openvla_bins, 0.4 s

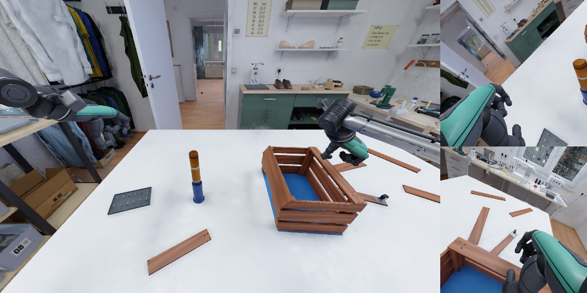R 401 46 510, 5 68 73, 100 1 -8, 20, tips 17 23 106, 17 71 108, 6 43 74, -10 40 66, -21 39 59. L -306 -21 445, 4 74 67, -26 66 -71, 24, tips 16 -20 107, 16 -74 108, 6 -44 74, -10 -40 66, -22 -39 59. Base. Head 0 23. Camera 1276, 0 -84 -54

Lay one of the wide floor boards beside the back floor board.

127 123 125 121 128 128 53 128 128 128 128 128 128 128 128 128 128 128 128 128 128 128 128 128 128 128 128 128 64 128 128 128 128 128 128 128 128 128 128 128 128 128 128 128 128 128 128 128 128
